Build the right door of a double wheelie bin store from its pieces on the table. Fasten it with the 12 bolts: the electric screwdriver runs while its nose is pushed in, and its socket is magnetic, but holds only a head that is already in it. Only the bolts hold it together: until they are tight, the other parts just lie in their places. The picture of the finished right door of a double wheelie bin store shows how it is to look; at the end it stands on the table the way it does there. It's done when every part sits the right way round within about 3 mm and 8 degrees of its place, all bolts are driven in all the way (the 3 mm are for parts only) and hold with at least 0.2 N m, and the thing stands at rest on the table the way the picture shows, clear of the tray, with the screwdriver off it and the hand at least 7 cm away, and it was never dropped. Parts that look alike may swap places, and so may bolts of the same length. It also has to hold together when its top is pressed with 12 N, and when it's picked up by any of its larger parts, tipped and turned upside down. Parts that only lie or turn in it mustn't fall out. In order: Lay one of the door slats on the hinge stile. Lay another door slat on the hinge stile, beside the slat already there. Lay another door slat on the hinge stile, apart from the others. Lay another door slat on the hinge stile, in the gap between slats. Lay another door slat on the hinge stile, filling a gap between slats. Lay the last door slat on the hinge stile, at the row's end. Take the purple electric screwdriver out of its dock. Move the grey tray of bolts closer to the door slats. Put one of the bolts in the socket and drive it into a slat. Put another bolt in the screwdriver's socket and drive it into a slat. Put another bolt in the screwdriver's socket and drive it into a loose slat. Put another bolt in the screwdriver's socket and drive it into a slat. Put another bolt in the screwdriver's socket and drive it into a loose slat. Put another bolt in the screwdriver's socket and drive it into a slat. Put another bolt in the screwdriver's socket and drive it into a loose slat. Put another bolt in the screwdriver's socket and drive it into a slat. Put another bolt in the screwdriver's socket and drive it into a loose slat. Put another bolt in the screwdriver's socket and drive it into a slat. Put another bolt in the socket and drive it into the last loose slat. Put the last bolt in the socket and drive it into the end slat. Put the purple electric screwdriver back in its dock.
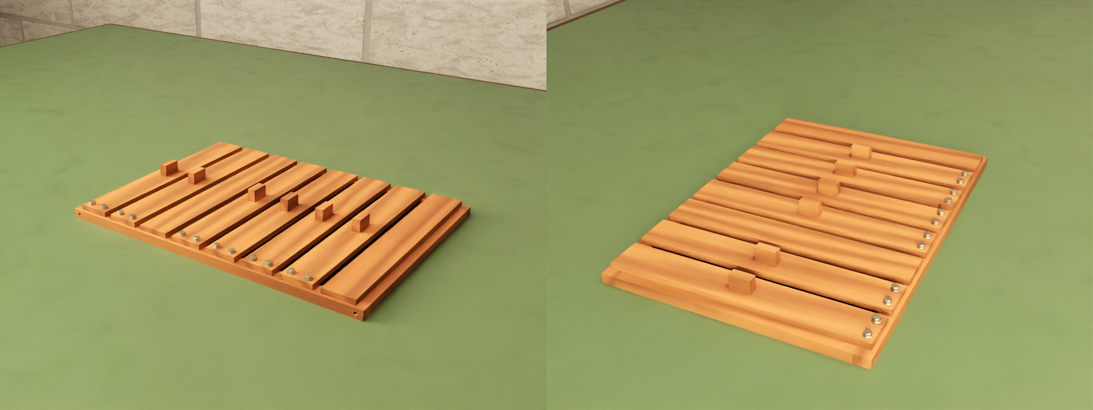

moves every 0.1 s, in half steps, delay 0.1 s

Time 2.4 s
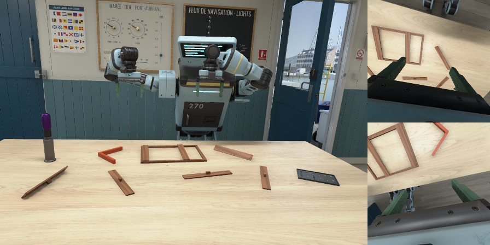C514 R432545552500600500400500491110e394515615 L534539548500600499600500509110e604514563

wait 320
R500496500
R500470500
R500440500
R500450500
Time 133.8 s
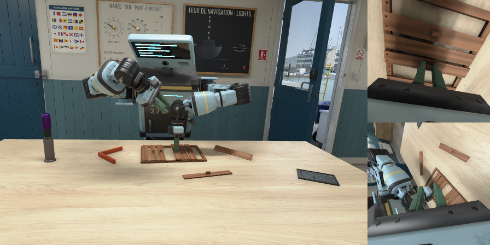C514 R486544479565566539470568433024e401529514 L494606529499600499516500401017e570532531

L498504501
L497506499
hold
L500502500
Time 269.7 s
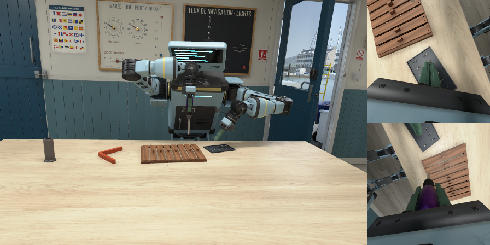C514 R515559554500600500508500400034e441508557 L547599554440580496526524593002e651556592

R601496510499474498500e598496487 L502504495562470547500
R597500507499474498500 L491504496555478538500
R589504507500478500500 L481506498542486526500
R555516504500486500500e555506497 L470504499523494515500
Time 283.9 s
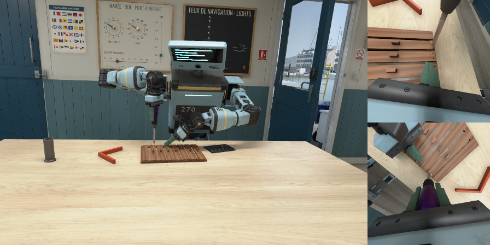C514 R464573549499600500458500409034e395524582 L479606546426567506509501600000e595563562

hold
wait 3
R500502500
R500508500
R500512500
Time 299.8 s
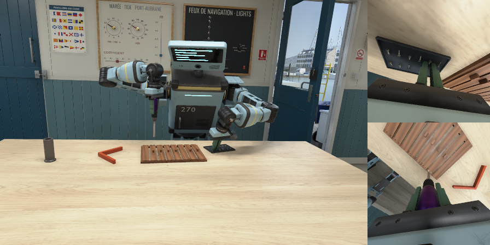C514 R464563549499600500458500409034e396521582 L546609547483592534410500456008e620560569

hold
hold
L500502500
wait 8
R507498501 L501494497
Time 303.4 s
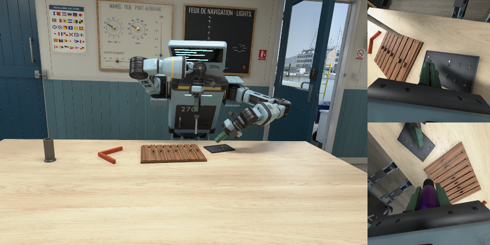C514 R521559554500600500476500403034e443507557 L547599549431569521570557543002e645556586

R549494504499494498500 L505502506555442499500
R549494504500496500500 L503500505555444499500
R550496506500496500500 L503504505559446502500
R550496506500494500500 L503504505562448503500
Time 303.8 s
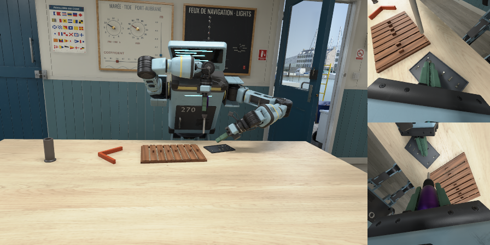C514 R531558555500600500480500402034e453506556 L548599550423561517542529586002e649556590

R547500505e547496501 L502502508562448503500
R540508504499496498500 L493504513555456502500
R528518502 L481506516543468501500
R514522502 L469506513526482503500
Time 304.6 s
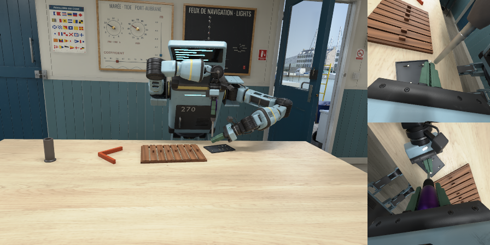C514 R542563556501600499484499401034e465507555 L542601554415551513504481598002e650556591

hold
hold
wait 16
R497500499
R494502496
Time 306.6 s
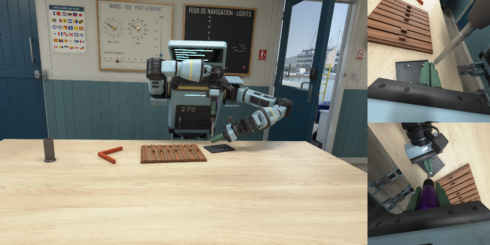C514 R542562556501600499484499401034e465507555 L542601554415551513504481598002e650556591

R492504493
R494506492
R496508496
R498508496
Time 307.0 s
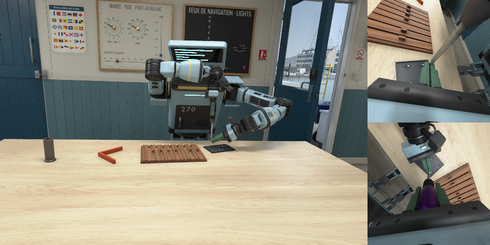C514 R541564555501600499484499401034e463508554 L542601554415551513504481598002e650556591

R499504498
R498502496 L500498500500498500500
R498500496
R503500496 L500498500500500500500
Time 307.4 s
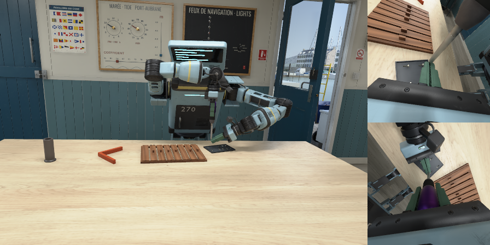C514 R540565554501600499484499401034e463509554 L542601554415552513503481598002e650556591

L500498500494500501500
L500498500485500501500
R498498501 L502498499476500501500
R498498501 L501498497474500502500
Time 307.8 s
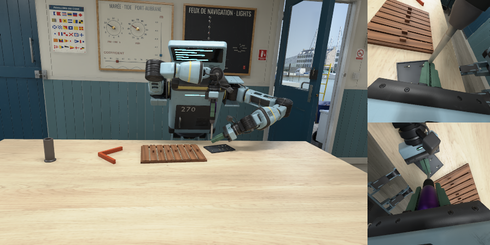C514 R541565554500600500484500401034e463509554 L542601554415552509503489599002e650556592

L501500497480500501500
R500500500
hold
hold
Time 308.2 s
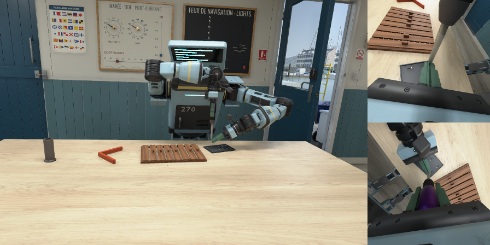C514 R541565554501600499484500401034e463509554 L542601553415553503503500600002e652556594

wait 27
L500500500500500500515
L500500500500500500508
hold
hold
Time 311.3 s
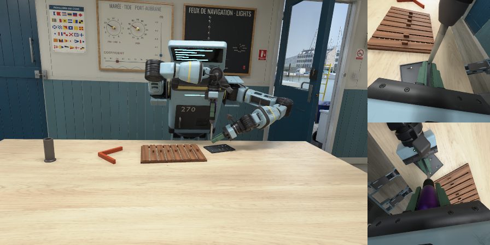C514 R541565554500600499484499401034e463509554 L542601553415553503503500600009e652556594

L507496501
L522486500
R491498500 L539474498500500500491
R473498500500502500500 L554462496
R449498496500506500500e450494503 L533462495499502498500
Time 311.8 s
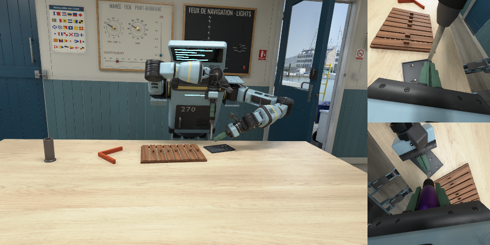C514 R540565554500600499484499401034e462509554 L546598553415553503503500600000e654555597

R428498496500508500500 L474478493500502496500
R414496494501510502500 L423494494500502496500
R405496494501510502500e410502516 L403504495499502494500e445486422
R408494495500510500500 L403508495499502494500
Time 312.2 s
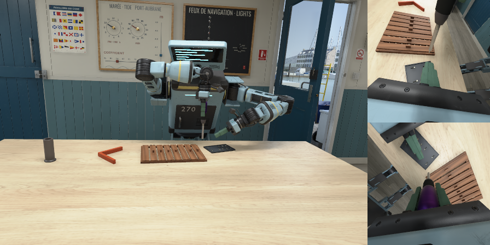C514 R526565553500600499478499402034e449509555 L543593552416555504504500600000e652552594

R411494497500510500500 L405508494499502494500
R413494496501510502500e418504528 L406508491499502494500
R411494496501510502500 L406508491499500494500
R410494494501510502500 L408506490499500494500e414472440
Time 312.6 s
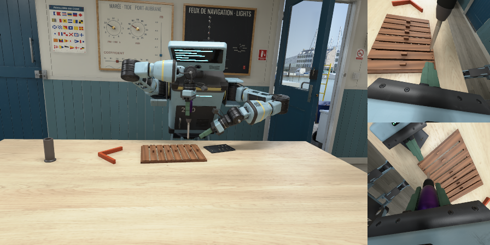C514 R507564552500600499471499404034e430510560 L523595550419559505506500600000e638549577

R410494494500510500500 L408508490498502492500
R411496493500510500500 L408508490498502492500
R410496494501510502500e426518548 L406508491499502494500
R412498495501510502500 L406506491499502494500
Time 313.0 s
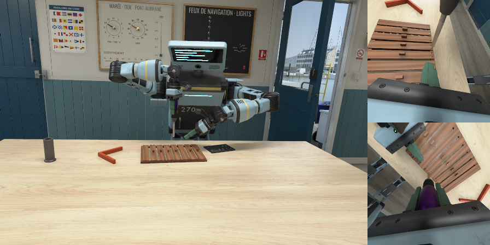C514 R485563551500600500463500407034e408515571 L500596548423563506508501600000e613544564

R420504496500510500500 L404506492499500494500
R437514496 L416512493500500496500
R466520499501502502500 L444528495500500496500e437510491
R489518501 L472538498
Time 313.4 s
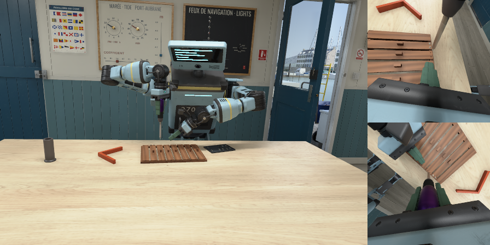C514 R470565550500600500458500409034e399519578 L483598547425566506509500600000e598544560

L493534499
L500526500
L500516500
hold
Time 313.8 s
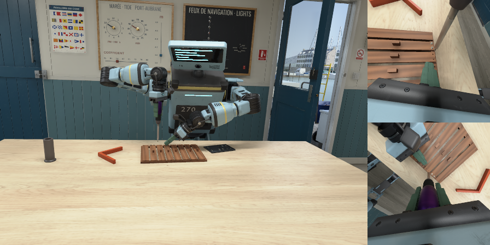C514 R469567550499600500458500409034e398520579 L479606546426567506509500600000e592548560

L502504499
hold
hold
hold
hold
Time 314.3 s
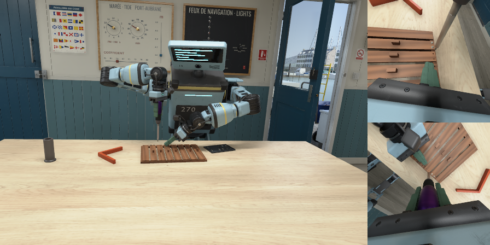C514 R469567550499600500458500409034e398520579 L479606546426567506508500600000e593548560

hold
hold
hold
hold
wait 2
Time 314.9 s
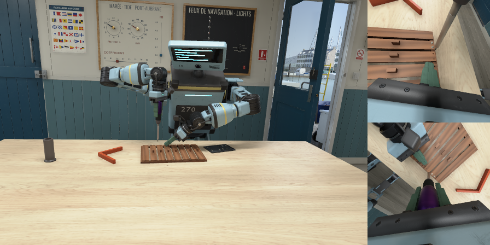C514 R469567550499600500458500409034e398520579 L479606546426567506508500600000e593548560

hold
hold
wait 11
R499504498
R501510497
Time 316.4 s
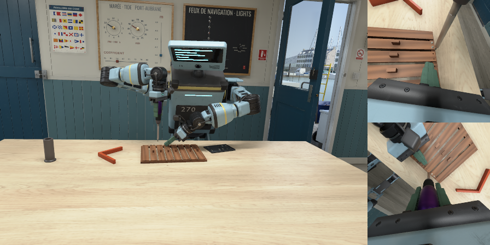C514 R469567550499600500458500409034e398520579 L479606546426567506508500600000e593548560

R502514499
R502518499e498500501
R502516499
R502512499
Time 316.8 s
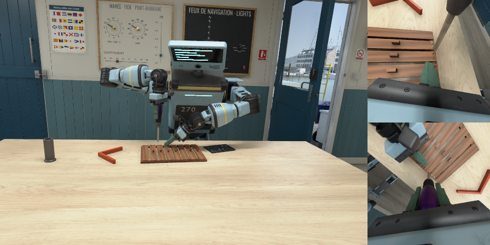C514 R469570549499600500458500409034e398521578 L479606546426567506508500600000e593548560

R500510500
R500506500
R500504500
hold
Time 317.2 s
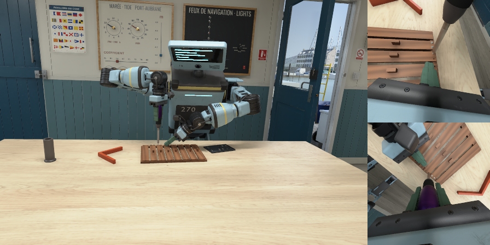C514 R469573549499600500458500409034e398522578 L479606546426567506508500600000e593548560

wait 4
R500502500
R499500503
hold
hold
hold
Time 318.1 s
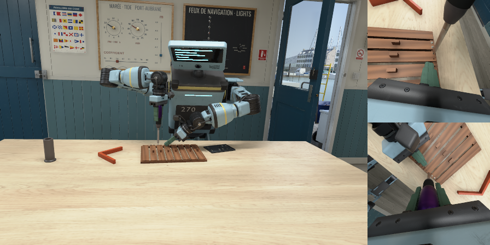C514 R469573550499600500458500409034e398522578 L479606546426567506508500600000e593548560

hold
R500500500
R499500498
R499500498
hold
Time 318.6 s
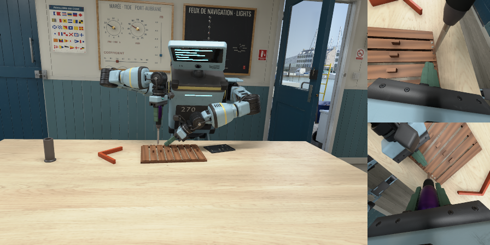C514 R469573550499600500458500409034e398522578 L479606546426567506508500600000e593548560

hold
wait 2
R500504500
R500510500
R500514500
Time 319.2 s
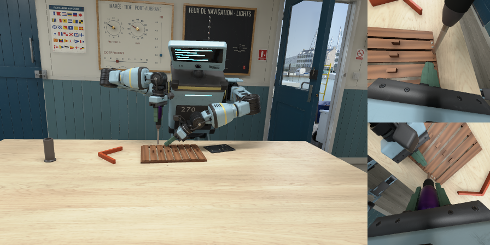C514 R469574550499600500458500409034e398522578 L479606546426567506508500600000e593548560

R500514500
R500514500
hold
hold
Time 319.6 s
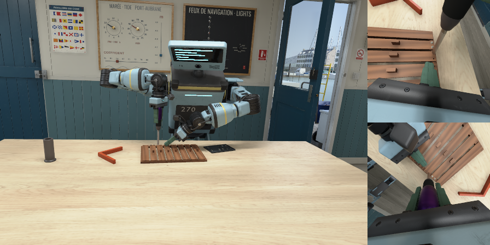C514 R469575550499600500458500409034e398523578 L479606546426567506508500600000e593548560

hold
hold
hold
hold
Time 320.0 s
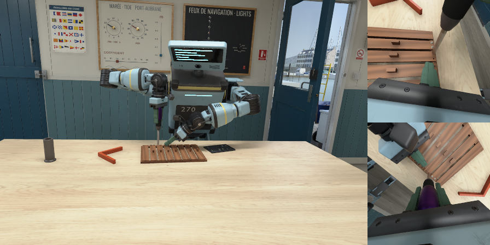C514 R469575550499600500458500409034e398523578 L479606546426567506508500600000e593548560

R499510498
hold
hold
hold
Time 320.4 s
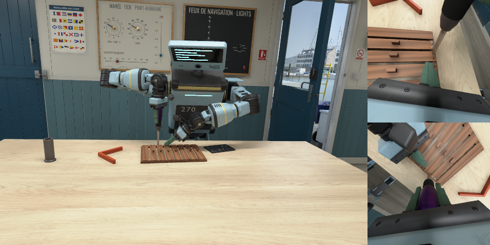C514 R469576550499600500458500409034e398523578 L479606546426567506508500600000e593548560

hold
hold
R500510500
hold
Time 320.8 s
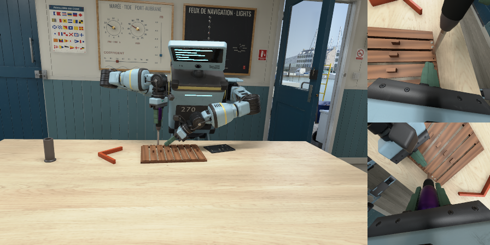C514 R469576550499600500458500409034e398523578 L479606546426567506508500600000e593548560

hold
hold
hold
hold
